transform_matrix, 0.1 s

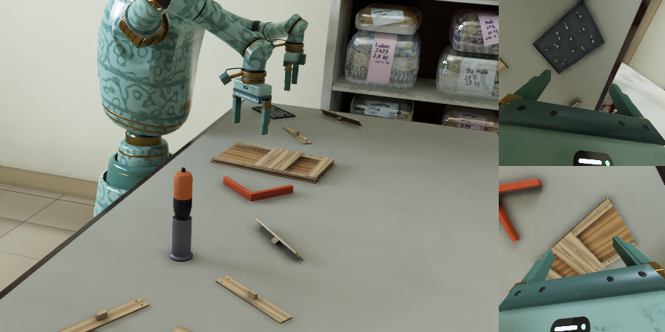R 473 -341 127, -1 0 -100, -82 57 1, 110. L 450 299 106, 0 0 -100, 0 100 0, 110. Base. Camera 917 -2028 643, -24 91 -34, 96 27 6
right matrix: -0.573 -0.819 -0.008 0.473 -0.819 0.573 -0.003 -0.341 0.007 0.005 -1.000 0.127; gripper: 0.110
left matrix: -1.000 0.000 -0.002 0.450 0.000 1.000 0.000 0.299 0.002 0.000 -1.000 0.106; gripper: 0.110
base: 0.000 0.000 0.000

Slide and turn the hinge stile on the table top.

right matrix: -0.422 -0.907 0.001 0.502 -0.907 0.422 0.001 -0.319 -0.001 -0.001 -1.000 0.108
left matrix: -1.000 0.000 -0.002 0.450 0.000 1.000 -0.002 0.299 0.002 -0.002 -1.000 0.106
